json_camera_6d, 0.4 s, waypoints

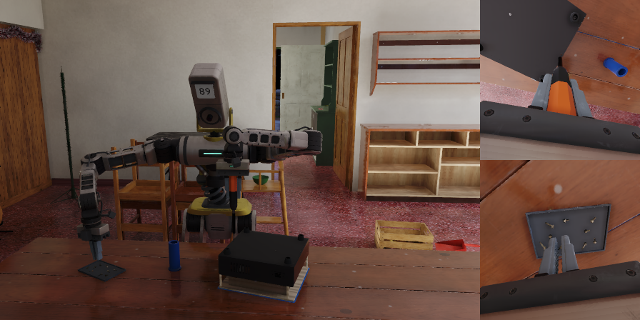R -522 352 1486, 9 98 19, 91 0 -42, 7. L -23 120 1412, 1 98 21, -100 0 8, 27. Base. Camera 702, -1 -98 -21
{"right": {"position": [-0.522, 0.352, 1.486], "rotation": [0.415, -0.208, 0.886, 0.905, 0.000, -0.425], "gripper": 0.007}, "left": {"position": [-0.023, 0.120, 1.412], "rotation": [-0.076, 0.208, -0.975, -0.997, -0.003, 0.077], "gripper": 0.027}, "base": [0.000, 0.000, 0.000]}

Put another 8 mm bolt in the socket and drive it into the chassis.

{"right": {"position": [-0.540, 0.366, 1.485], "rotation": [0.338, -0.198, 0.920, 0.941, 0.061, -0.332], "gripper": 0.009}, "left": {"position": [-0.023, 0.119, 1.412], "rotation": [-0.076, 0.203, -0.976, -0.997, -0.006, 0.076], "gripper": 0.008}, "base": [-0.001, 0.000, 0.000]}
